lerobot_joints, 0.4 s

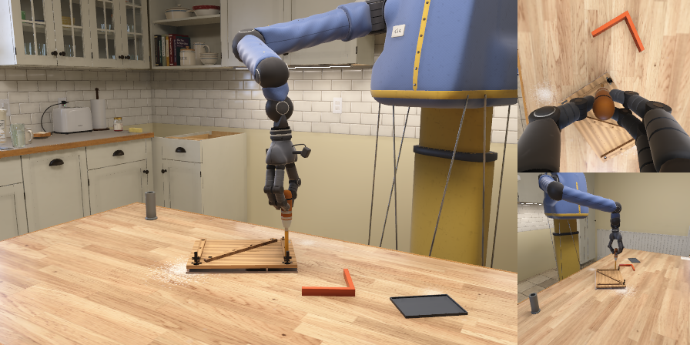R joints 77 12 -99 83 -73 -8 137, 755 101 192, -2 8 -100, 92 39 1, 18, tips 0 -25 175, 15 18 176, -15 13 176. Torso joints 936. Base. Camera 1497 1141 523, -52 -83 -19, -85 53 0
{"j1.pos": 77.3, "j2.pos": 12.1, "j3.pos": -99.0, "j4.pos": 82.8, "j5.pos": -72.6, "j6.pos": -8.4, "j7.pos": 136.7, "grip.pos": 12, "thumb_x.pos": 0.0, "thumb_y.pos": -24.7, "thumb_z.pos": 174.9, "index_x.pos": 15.2, "index_y.pos": 18.5, "index_z.pos": 176.5, "middle_x.pos": -15.2, "middle_y.pos": 12.7, "middle_z.pos": 175.9, "t1.pos": 936.2, "forward.pos": 0.0, "left.pos": 0.0, "turn_left.pos": 0.0}

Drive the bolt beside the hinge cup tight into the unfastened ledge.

{"j1.pos": 77.1, "j2.pos": 12.1, "j3.pos": -99.1, "j4.pos": 82.7, "j5.pos": -72.4, "j6.pos": -8.6, "j7.pos": 136.6, "grip.pos": 2, "thumb_x.pos": 0.0, "thumb_y.pos": -5.7, "thumb_z.pos": 167.9, "index_x.pos": 15.2, "index_y.pos": -5.6, "index_z.pos": 165.5, "middle_x.pos": -15.2, "middle_y.pos": 6.0, "middle_z.pos": 173.0, "t1.pos": 936.0, "forward.pos": -0.1, "left.pos": 0.0, "turn_left.pos": 0.0}
